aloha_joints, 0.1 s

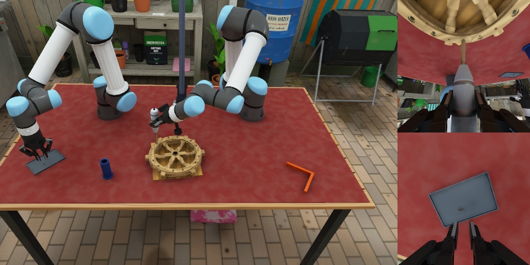R joints -42 9 123 133 89 -69, 487 -627 76, 0 0 -100, -45 90 0, 20. L joints 29 17 106 114 40 -101, 375 -112 192, -44 -63 -64, 81 -59 1, 37. Camera 1388 25 1001, -76 5 -65, 3 100 4
[0.498, 0.294, 1.843, 1.995, 0.706, -1.768, 0.43, -0.738, 0.163, 2.155, 2.319, 1.560, -1.200, 0.23]

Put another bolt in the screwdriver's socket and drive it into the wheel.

[0.499, 0.296, 1.848, 2.007, 0.708, -1.766, 0.32, -0.746, 0.167, 2.144, 2.303, 1.562, -0.963, 0.12]
